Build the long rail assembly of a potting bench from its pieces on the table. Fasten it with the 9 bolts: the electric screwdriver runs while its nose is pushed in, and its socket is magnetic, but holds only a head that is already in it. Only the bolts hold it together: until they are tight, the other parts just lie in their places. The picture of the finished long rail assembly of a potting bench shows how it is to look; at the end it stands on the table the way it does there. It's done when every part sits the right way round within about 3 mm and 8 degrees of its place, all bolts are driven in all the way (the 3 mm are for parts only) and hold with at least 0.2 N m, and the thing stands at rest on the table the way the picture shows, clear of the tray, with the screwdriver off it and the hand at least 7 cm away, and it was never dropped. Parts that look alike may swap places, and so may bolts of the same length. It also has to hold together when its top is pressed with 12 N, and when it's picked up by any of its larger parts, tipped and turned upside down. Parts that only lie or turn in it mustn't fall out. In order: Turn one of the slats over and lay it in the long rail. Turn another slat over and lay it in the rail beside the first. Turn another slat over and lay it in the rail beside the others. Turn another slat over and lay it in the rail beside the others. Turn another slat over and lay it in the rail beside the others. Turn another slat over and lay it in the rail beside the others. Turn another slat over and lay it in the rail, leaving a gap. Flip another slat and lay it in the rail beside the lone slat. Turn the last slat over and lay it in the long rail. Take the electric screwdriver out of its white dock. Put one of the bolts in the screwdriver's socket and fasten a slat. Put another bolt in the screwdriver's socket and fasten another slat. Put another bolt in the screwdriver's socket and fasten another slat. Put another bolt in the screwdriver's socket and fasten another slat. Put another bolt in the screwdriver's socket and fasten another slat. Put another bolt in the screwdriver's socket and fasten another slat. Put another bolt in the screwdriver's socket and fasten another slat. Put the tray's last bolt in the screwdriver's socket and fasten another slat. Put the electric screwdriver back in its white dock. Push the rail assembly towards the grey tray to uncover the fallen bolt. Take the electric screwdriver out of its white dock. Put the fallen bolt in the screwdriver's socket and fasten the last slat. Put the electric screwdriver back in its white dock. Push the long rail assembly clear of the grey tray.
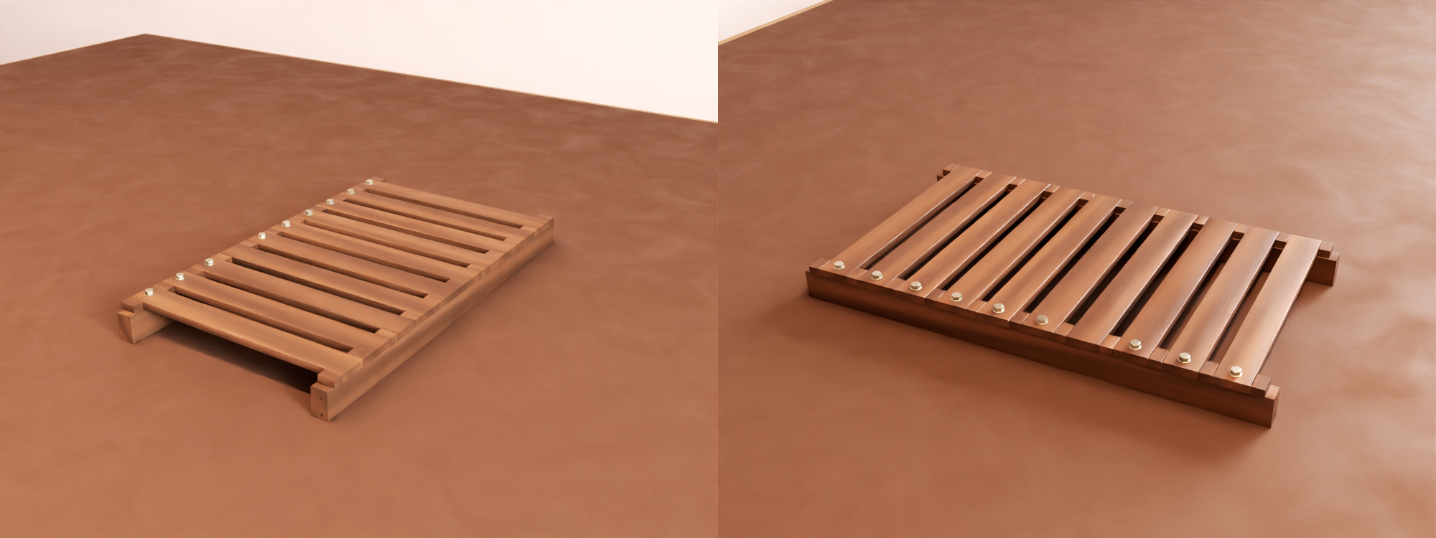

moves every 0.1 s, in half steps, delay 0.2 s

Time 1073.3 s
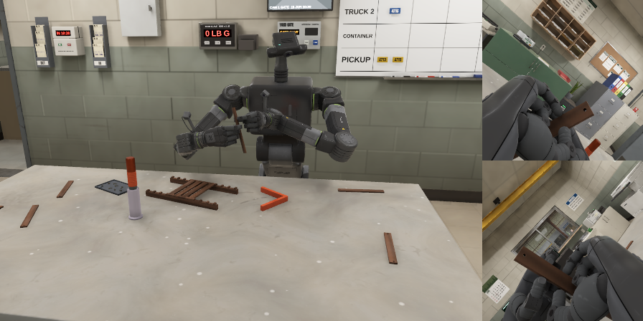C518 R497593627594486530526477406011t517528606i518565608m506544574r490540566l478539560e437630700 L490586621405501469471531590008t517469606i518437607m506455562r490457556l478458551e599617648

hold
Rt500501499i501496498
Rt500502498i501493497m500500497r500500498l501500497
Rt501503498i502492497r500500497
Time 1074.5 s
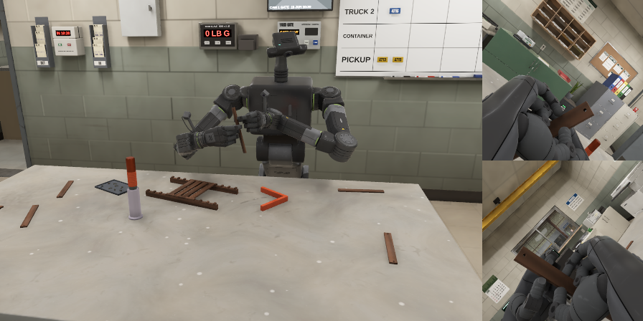C518 R497593627594486530526477406007t518531606i518562608m506544566r491540559l479539554e437630700 L490585621405501469471531590008t517469607i518438607m506455562r490457556l478458551e599617648

Rm500501498l500501499
Rr500501499
Rl500501499
Rr500501499
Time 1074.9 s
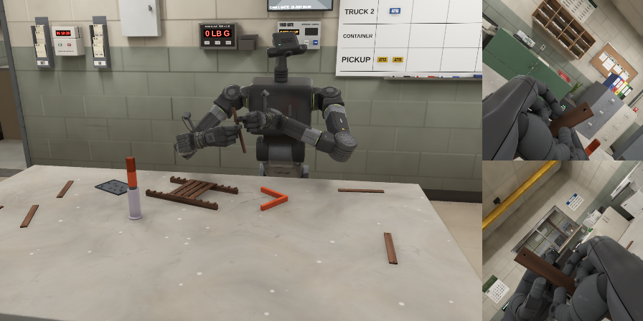C518 R497593627594486530526477406007t518531606i518562608m506545563r490541557l479541552e437630700 L490586621405501469471531590008t517469607i518438607m506455562r490457556l478458551e599617648

Rr500501499l500501499
Rr500501499
Rr500501499
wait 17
Rt499503499
Lt499493497
hold
Lt500493496
hold
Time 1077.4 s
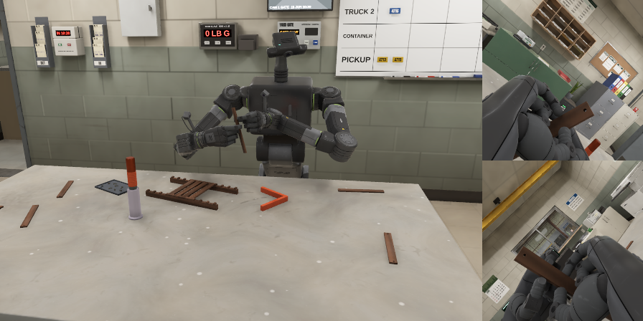C518 R497593627594486530526477406007t517531606i518562608m506545563r490543556l478541551e437630700 L490586621405501469471531590008t517469607i518438607m506455562r490457556l478458551e599617648

hold
Li501506498
hold
hold
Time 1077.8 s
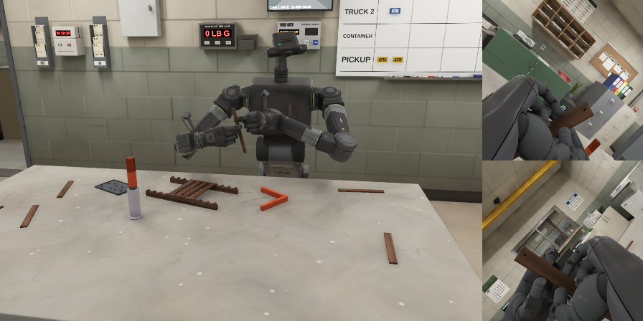C518 R497593627594486530526477406007t517531607i518562608m506545563r490543556l478541551e437630700 L490586621405501469471531590008t517469606i518438607m506455562r490457556l478458551e599617648

hold
Li501506497
hold
hold
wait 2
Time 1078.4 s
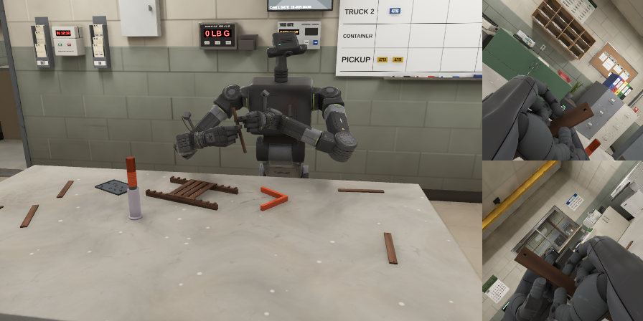C518 R497593627594486530526477406007t517531607i518562608m506545563r490543556l478541551e437630700 L490586621405501469471531590008t517469606i518438607m506455562r490457556l478458551e599617648

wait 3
Lt500495498i501504499
Lt500499500i500501500
Lt500501500i500499500
Lt500502500i500498500
Lt500503500i500497500
Lt500503501i500497500
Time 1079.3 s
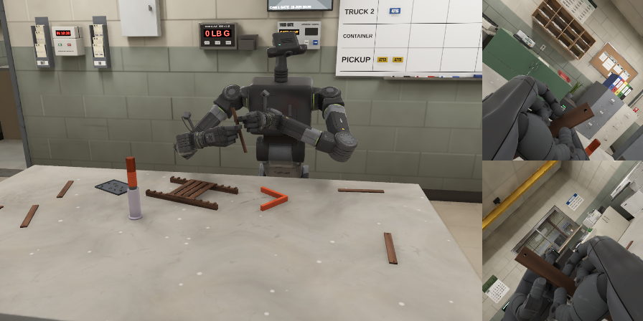C518 R497593627594486530526477406007t517531607i518562608m506545563r490543556l478541551e437630700 L490586621405501469471531590009t517470607i518437607m506455562r490457556l478458551e599617648

Lt500505501i499495500m500501503r500501502l500501501
Lt500504500i499495500m500502507r501503503l500500503
Lt500503499m500501509r500502506l500501503
Lr500501504l501502506
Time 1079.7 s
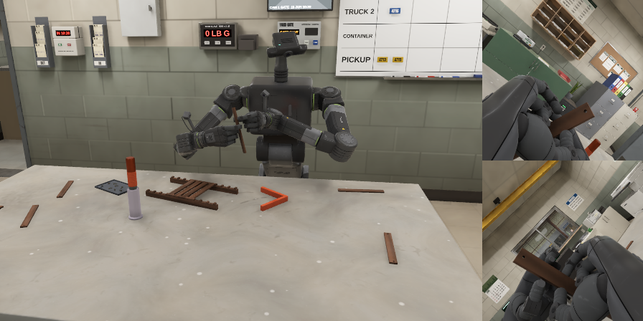C518 R497593627594486530526477406007t517531607i518562608m506545563r490543556l478541551e437630700 L490586621405501469471531590015t517475608i517433608m506456564r490458557l478458551e599617648

R502498500 L508498503m500500505
R496500500 L523498509m500500503r500500502l500500503
R492500497 L539496515r500500502l500500502e534500500
R490498497 L545494515r500500502
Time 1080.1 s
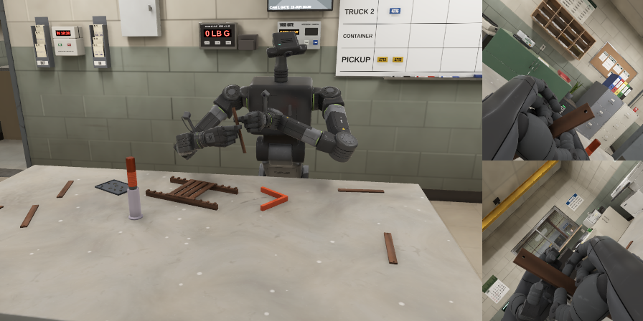C518 R496593627594486530526477406007t517531607i518562608m506545563r490543556l478541551e437630700 L491586621405501469471531590018t517476606i517430608m506457573r490460562l479461557e600617648

R490498497498500502500 L541496511500500498500r500500502
R490504497495498507500 L534502500501498494500r500500502
R490512497492496513500 L532510486503496488500r500500502e532488498
R488522497488492521500 L543522473506492483500
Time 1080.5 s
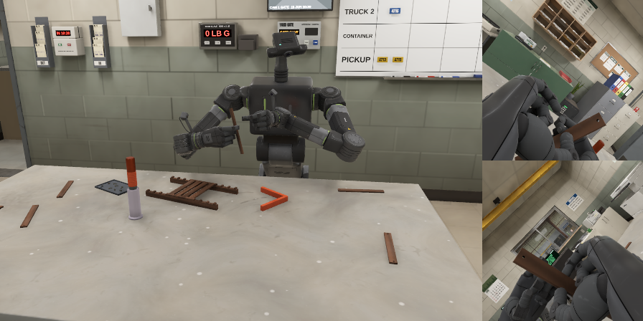C518 R494593626595487530526476406007t517531607i518562608m506545563r490543556l478541551e437630700 L499585624405502469471531590018t517476606i517430608m506457574r490460564l478460559e607617649

R484528496485490528500 L557530462509488475500e555474498
R484528496482490532500 L563534459509488473500
R482528496482490532500 L565536459509490471500e560470503
R482530496480490530500 L569540462510490469500
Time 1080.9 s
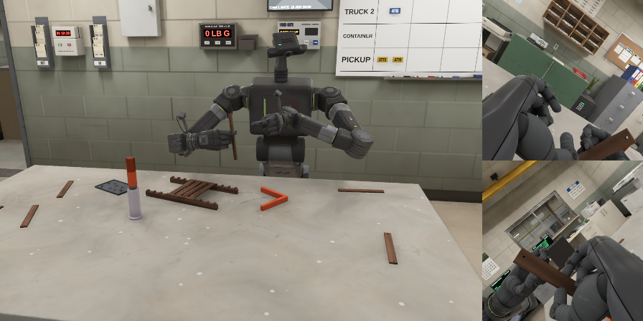C518 R490599625593505536536473411007t517531607i518562608m506545563r490543556l478541551e436625696 L509591617409517463470531590018t517476606i517430608m506457574r490460566l478460559e615614648

R484528496480490530500 L568536468510490469500
R484528496480488532500 L570538472512492469500e559470513
R484528496482488532500 L571536478511494471500
R487530494482490530500t501504498 L575536481512496469500
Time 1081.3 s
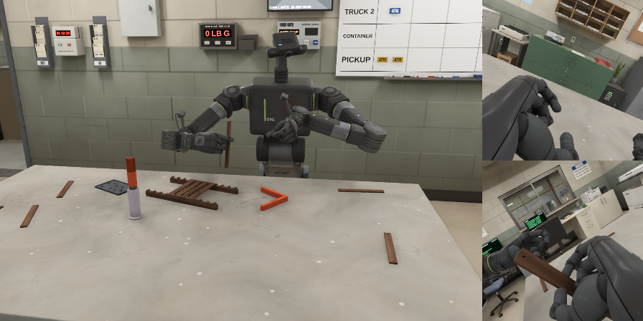C518 R484607623587530540548470418007t517531607i518562608m506545563r490543556l478541551e436619691 L524601609417539459470531590018t517476606i517430608m506457574r490460566l478460559e628609650

R488530497482490530500 L574538485512496469500e558468523
R486530496482490532500 L576538489512498469500
R484530498482490532500 L575536493512500469500
R484534498482488530500t500504498 L577540497514502469500
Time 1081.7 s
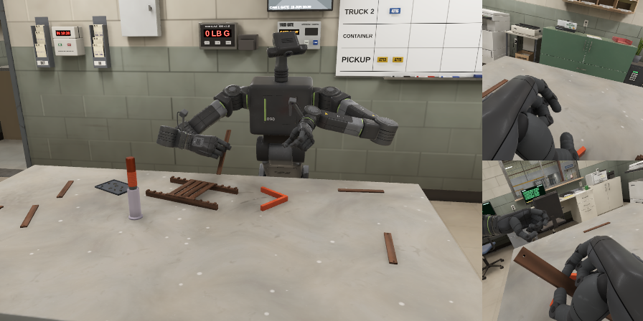C518 R480614621574553541561472426007t517531607i518561608m506545563r490543556l478541551e436613687 L541610605429559461474530592018t517476606i517430608m506457574r490460566l478460559e640603654

R486532498480488530500 L574538503513502471500
R486532498480490532500 L575536509512504469500e550472534
R484530498480490532500 L577534513512506469500
R484530498482490530500 L575532515513506471500
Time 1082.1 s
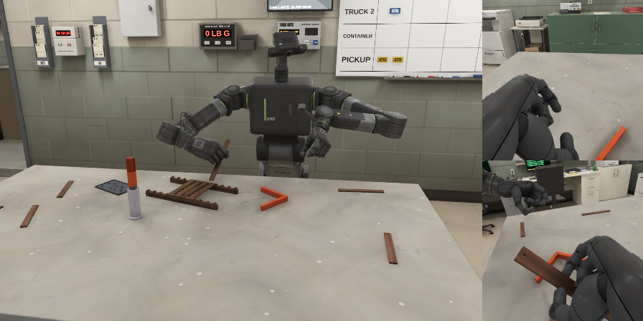C518 R475622619557573537572478434007t517531607i518561608m506545563r490543556l478541551e437609685 L558620606444576468481526595018t517476606i517430608m506457574r490460566l478460559e652598661

R484528498482490530500 L571528516515508472500
R484530500482490530500e492486503 L570524518513510471500
R484532500480488530500 L570522520513510471500
R486534498480488530500 L570520524513512471500
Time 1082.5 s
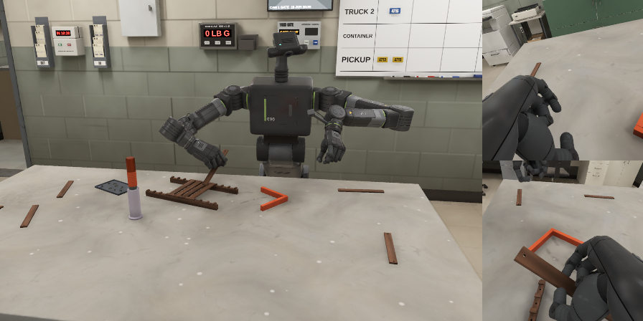C518 R470628617536588530580487442007t517531607i518561608m506545563r490543556l478541551e436607684 L575627609460589479491519598018t517476606i517430608m506457574r490460566l478460559e661593669

R486534496480490530500 L565520528515514474500
R486536498482490530500 L563522530515514474500
R484536500482490530500 L563526532513516473500
R484536500482490530500 L560528535513516475500
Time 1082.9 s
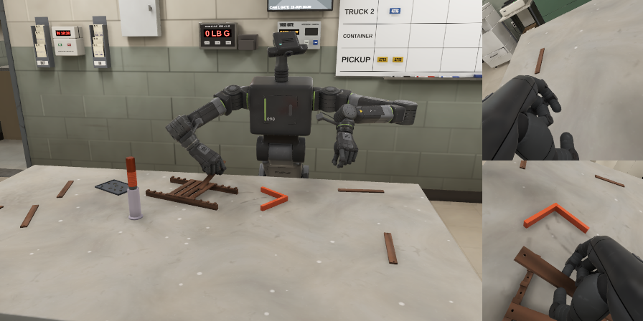C518 R466635616514597520587497450007t517531607i518561608m506545563r490543556l478541551e434606686 L590632615477597491503510599018t517476606i517430608m506457574r490460566l478460559e668589678

R486532500483490528500 L554530537513514477500
R490526501485492522500 L541524529510512483500
R492516501490496515500 L526514517507508489500
R496506502495498507500 L511504507
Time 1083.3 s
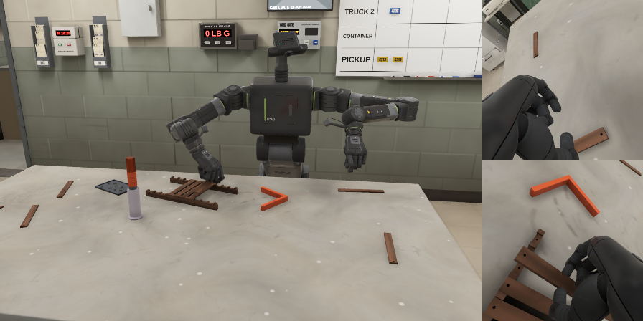C518 R462642614491599507589511457007t517531607i518561608m506545563r490543556l478541551e432607689 L605638623494600503516498599018t517476606i517430608m506457574r490460566l478460559e674587688

hold
L500498502
hold
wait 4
Rt499504497
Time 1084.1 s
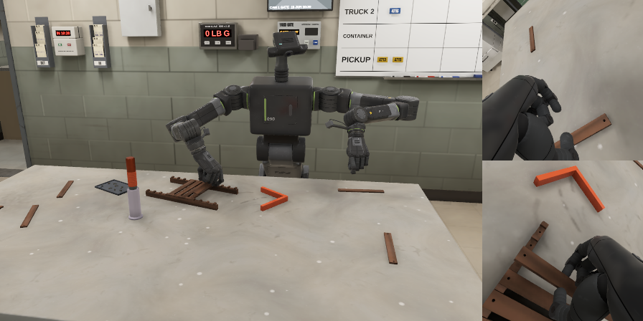C518 R461643614488599505589513457007t517531607i518561608m506545563r490543556l478541551e431607689 L606639624497600504517496598018t517476606i517430608m506457574r490460566l478460559e675586689

hold
hold
Rt500503498
hold
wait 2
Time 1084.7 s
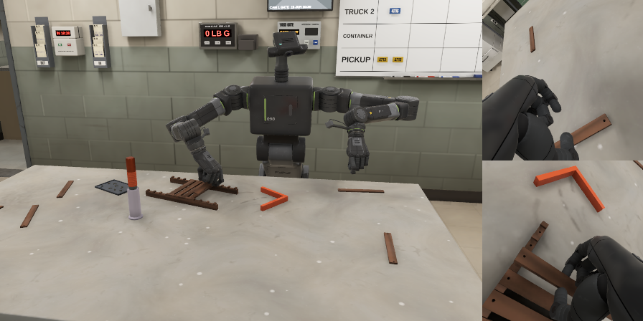C518 R461643614488599505589513457007t517531606i518562608m506545563r490543556l478541551e431607689 L606639624497600504517496598018t517476606i517430608m506457574r490460566l478460559e675586689

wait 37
R500504502498500502500
R500512502496502504500
R500522502493502505500
R502528502493502505500
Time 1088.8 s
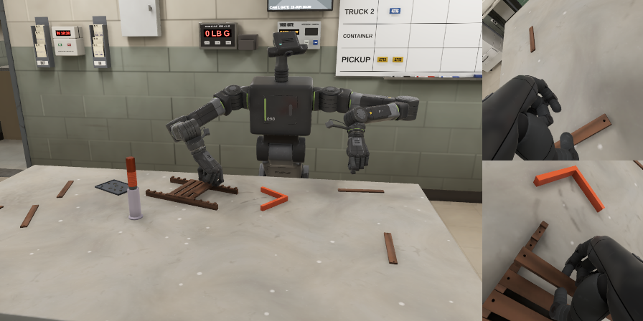C518 R461643614487599504589513457007t517531606i518562608m506545563r490543556l478541551e431607689 L606639624497600504517496598018t517476606i517430608m506457574r490460566l478460559e675586689

R502526502496502504500
R500520502
R498512500
R500504500
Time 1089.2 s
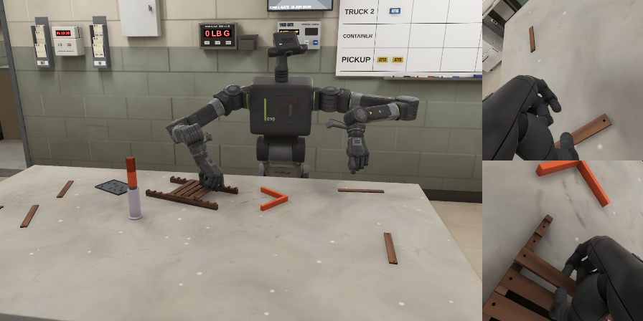C518 R461648614484599501588515455007t517531606i518562608m506545563r490543556l478541551e431609691 L606639624497600504517496598018t517476606i517430608m506457574r490460566l478460559e675586689

R502502500
R504502498i502493496
Rt500503499
R502502500498500498500
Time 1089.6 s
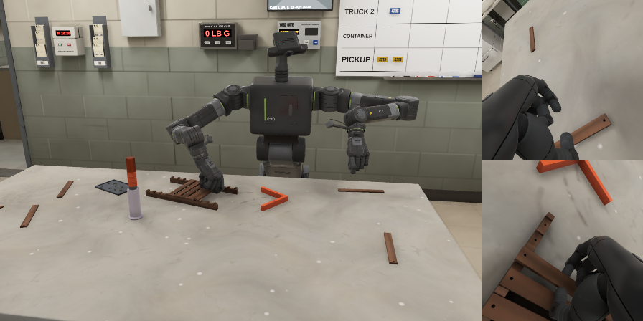C518 R462650614484599500588515455007t517531606i518562608m506545563r490543556l478541551e431610691 L606639624497600504517496598018t517476606i517430608m506457574r490460566l478460559e674586689

hold
R502504500
R502504500500500496500
R502504500501500494500
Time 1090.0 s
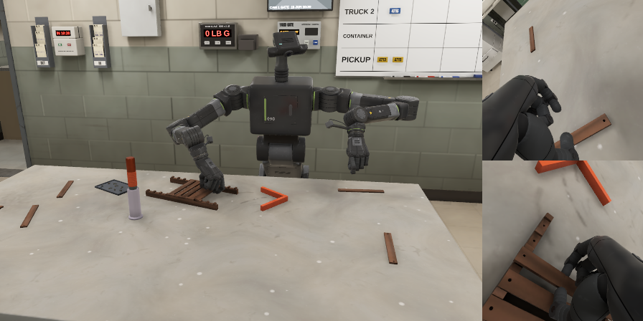C518 R462650614484599500588514454007t518531606i519561608m506545563r490543556l478541551e431610691 L606639624497600504517496598018t517476606i517430608m506457574r490460566l478460559e674586689

R502506502
hold
R502506500
R500506498
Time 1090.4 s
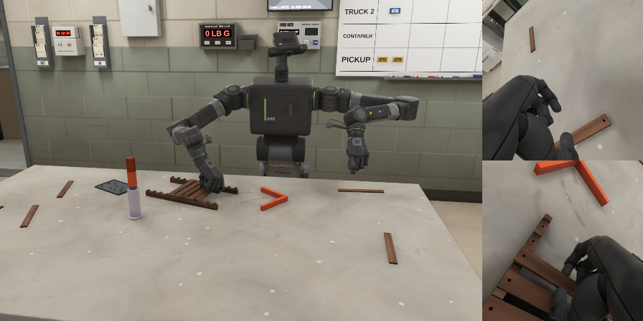C518 R462650614487599500588512454007t518531606i519561608m506545563r490543556l478541551e431611691 L606639624497600504517496598018t517476606i517430608m506457574r490460566l478460559e674586689

hold
hold
Rt499501500i500497499
Rt499500500i500500501
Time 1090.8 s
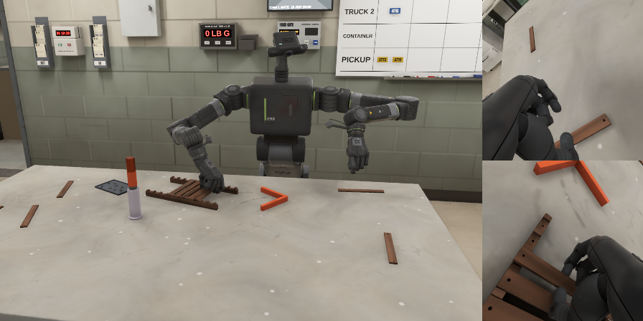C518 R462650613487599500588512454007t518531606i519561608m506545563r490543556l478541551e431611691 L606639624497600504517496598018t517476606i517430608m506457574r490460566l478460559e674586689

Rt500499500i500501500
Rt500498500i500502499
Rt500497500i500502499
R502506502t499497501i500503500
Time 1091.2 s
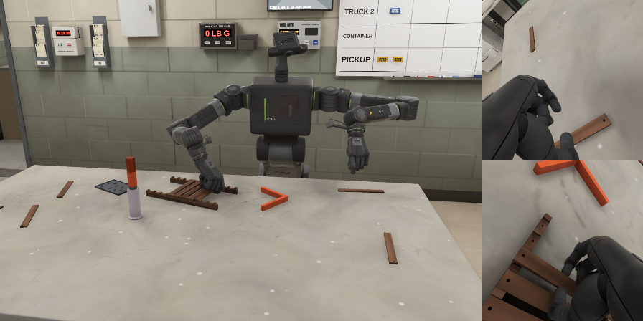C518 R462650613487599500588512454009t518530606i519563608m506545563r490543556l478541551e431611691 L606639624497600504517496598018t517476606i517430608m506457574r490460566l478460559e674586689

Rt499497501i500502500
hold
R500494502t499496502i499503500m500499504r500498502l500499502
R500480500t499495502m500498507r500498506l500498505
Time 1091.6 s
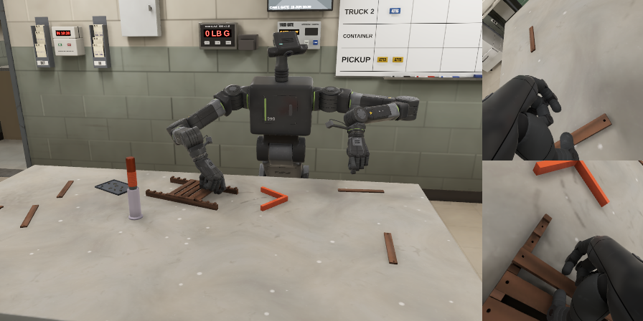C518 R462650613487599500588512454013t518527605i519565608m506545563r490543556l478541551e432611691 L606639624497600504517496598018t517476606i517430608m506457574r490460566l478460559e674586689

R500468500t499495502i499502500m500498507r500499505l500499504
R500462500t499501500m500500506r500499503l501498503
R500470502t500503500m500501504r500500502l501499504
Rm500501503r500500502
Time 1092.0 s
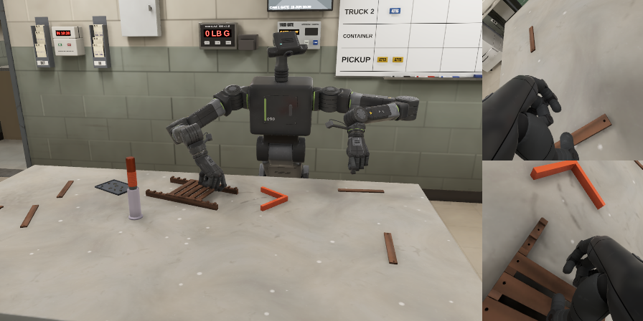C518 R462645613487599500588512454018t517523607i518568608m506543571r490541561l478540555e431609690 L606639624497600504517496598018t517476606i517430608m506457574r490460566l478460559e675586689

Rm500500502r500500502
Rr500500502
Rr500500502l500500501
Rr500500502
Rr500500502
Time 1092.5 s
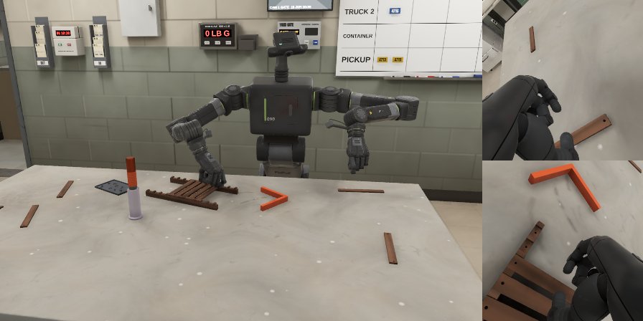C518 R462643613487599500588512454015t517526607i518568608m506543574r490540564l479539559e431608690 L606639624497600504517496598018t517476606i517430608m506457574r490460566l478460559e675586689

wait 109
L500504502
L498516502
L496540502
L494564499
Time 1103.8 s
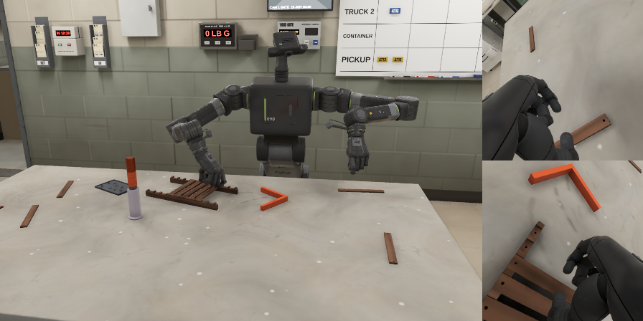C518 R462643613487599500588512454015t517526607i518568608m506543574r490540566l479539559e431608690 L606640624497600504517496598018t517476606i517430608m506457574r490460566l478460559e675586689

L494572501498500500500
L496562502
L500546504
L502530504e498502496
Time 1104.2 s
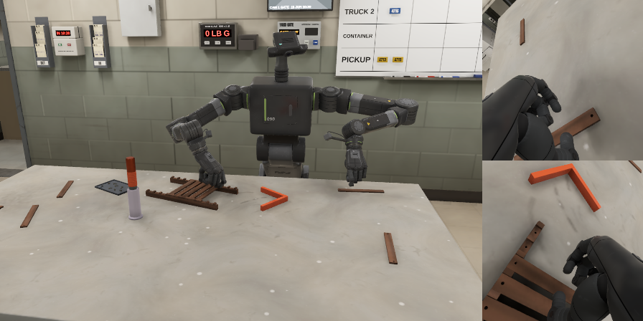C518 R462644613487599500588512454015t517526607i518568608m506543574r490540566l479539559e431608690 L605653624497600504517497598018t517476606i517430608m506457574r490460566l478460559e674590687

Re496494500 L500516504
L500504502
L500500502
hold
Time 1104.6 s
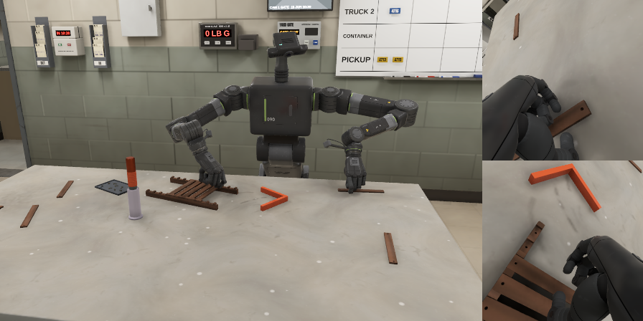C518 R463643613487599500588512454015t517526607i518568608m506543574r490540566l479539559e431608690 L605659624497600503517497599018t517476606i517430607m506457574r490460566l478460559e673591687

hold
Li500500501
hold
hold
hold
Li500499501
hold
hold
hold
Li499499501
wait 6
Lt500499500
R508490501498502496500 Li500501500
R520480498497504492500 L502500502t500497499i500503499m500500499r500500499
R540468499495510487500t500499500i499501500 Lt500494498i501505498m500500497r500500497l501500498
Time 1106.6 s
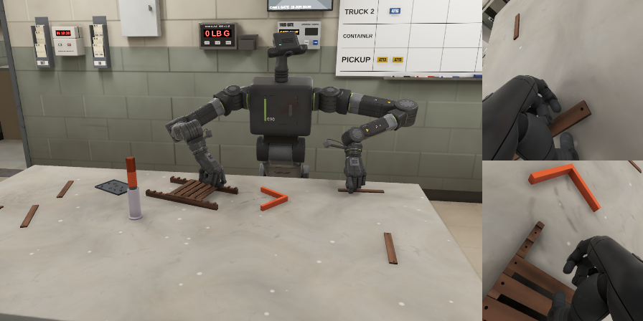C518 R462644613487599500588512454015t517526607i518568608m506543574r490540566l479539559e431607690 L605659624497600503517497599018t517476606i517430607m506457574r490460566l478460559e673591687

R563456497494514481500 Lt500493498i501507498
R575448499495518477500t500498500i500502500 Lm500500497r500500497l501500497
R579446499495520475500t500499500i500501500 Lt500496499i500504499m500500497r500500497
R577450497493520473500t500499500i500501500 Lt500496500i500503500m500500497l500500498
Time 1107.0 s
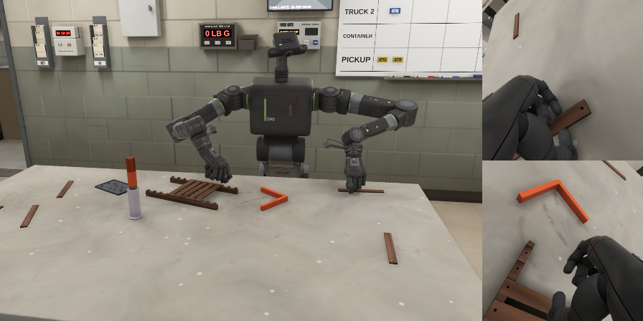C518 R471638613496600498586502449016t517525607i517569608m506543574r490540566l479539559e431608690 L606659624497600504517497599010t517471605i518435606m506457571r490460563l479460557e673591687

R571460496493520471500 Lt501496499i501504499m500500497r500500497l500500498
R565472498496520469500t500499500 Lt501495499i501505499m500500497l500500498
R561482499496520469500 Lt501494498i501506498m500500497r500499497l500499498
R554488502496518469500 Lm500500497l500499498
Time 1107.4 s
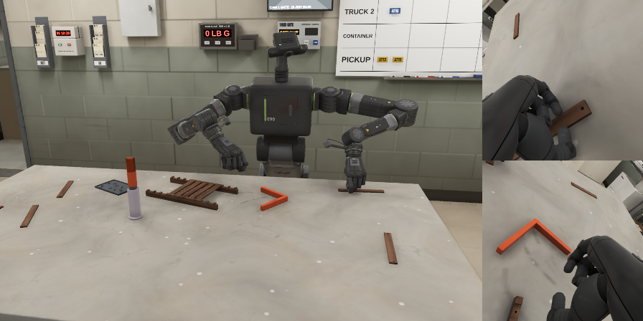C518 R488630613514599493576485437017t517524607i517570608m506543574r490540566l479539559e433610688 L606659624497600504517497599007t517469605i518437606m506457568r490460560l479460555e673591687

R550490506498518470500e502526514 L498496500r500499498l500499498
R542490505498518470500 Lm500499498r500499498
R538488502498518470500 L500494500i501506498l500499499
R532488504498518470500 L500494502i501507498m500499499r499499499l500499499
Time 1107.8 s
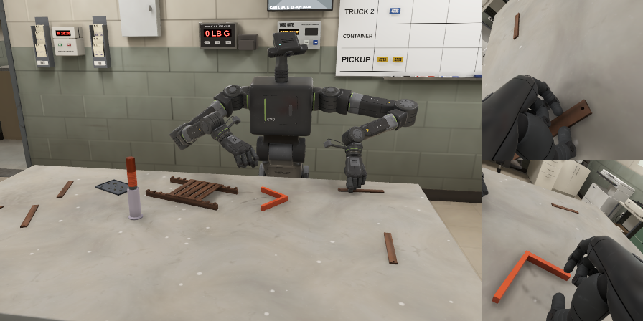C518 R501628613534593488562468428018t517524607i517570608m506543574r490540566l479539559e435616690 L606659624497600504517497599007t517469606i518437607m506457564r490459558l478459552e673591687

R528488505498518470500 L498490504t500493498r499498499
R521488507500518470500 L498480504t500493497
R517486508500516468500 L498462502502500500500
R513482508500516468500 L484442502503504506500
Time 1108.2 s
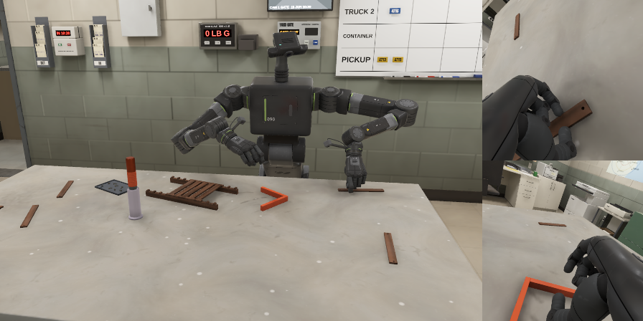C518 R510627614551584481543456422018t517524607i517570608m506543574r490540566l479539559e436622694 L606658624497600504517497599008t518469606i518437607m506455563r490458556l478458551e673591687

R509480509500516468500 L461426504505508513500
R505476507500516470500 L439426503506512521500
R501474506500516470500 L423436501507516527500
R499472508500516468500 L413446500508518531500
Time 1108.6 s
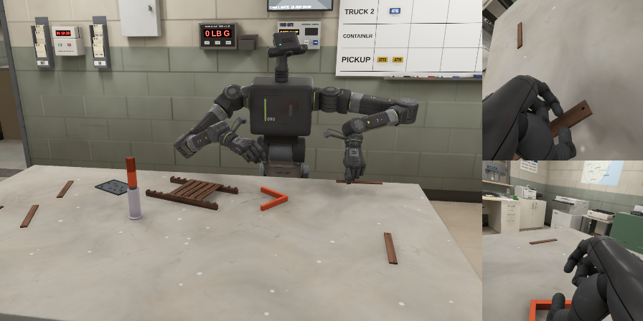C518 R515624615566570474522448417018t517524607i517570608m506543574r490540566l479539559e437629699 L602647624492600506520496598008t517469606i518437608m506455563r490457556l478458551e673589687

R495470509500516468500 L411450502508518531500
R491470511500516470500 L411448504508516531500
R487468511500516468500 L409444505508518533500e475496459
R482470512498514468500e523536531 L407442503510518533500
